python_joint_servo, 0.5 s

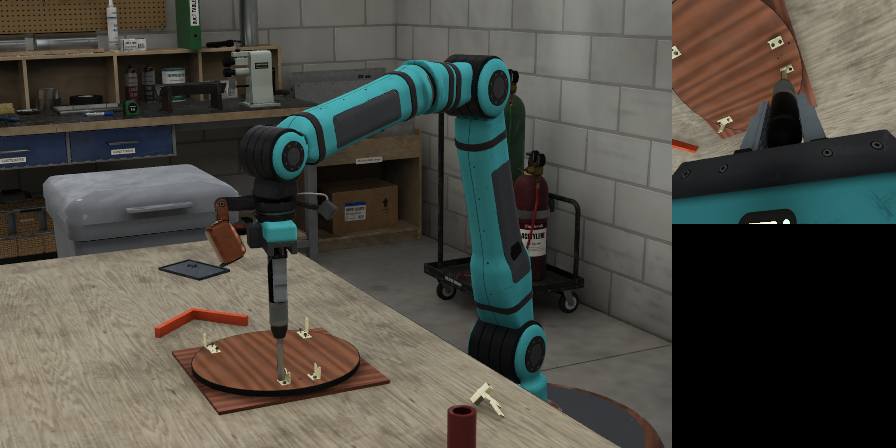R joints -24 9 92 0 79 34, 689 282 174, 0 0 -100, 18 98 0, 31. Camera 1220 1724 644, -39 -89 -23, -91 41 -2
arm.servo_j([-0.419, 0.162, 1.598, 0.008, 1.387, 0.595])
arm.gripper.move(0.031)

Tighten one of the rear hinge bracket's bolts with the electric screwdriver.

arm.servo_j([-0.418, 0.155, 1.566, 0.007, 1.423, 0.594])
arm.gripper.move(0.000)
